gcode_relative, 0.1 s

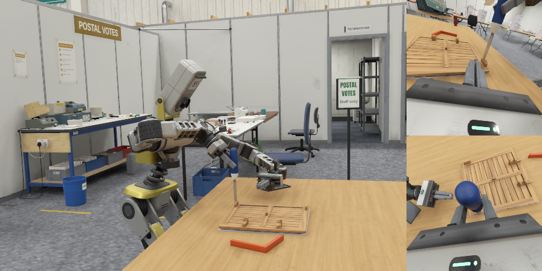R 438 -78 199, 69 19 -70, 26 -96 -1, 33. L 488 55 81, -2 -99 -10, -100 2 -1, 2. Base. Camera 1326 -1593 529, -56 82 -12, 83 56 -4

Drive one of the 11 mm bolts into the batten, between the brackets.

T1 G91 G1 X0.0 Y0.0 Z0.0 A0.0 B0.0 C0.0 S23.5
T2 G91 G1 X0.0 Y0.0 Z0.0 A0.0 B0.0 C0.0 S4.9
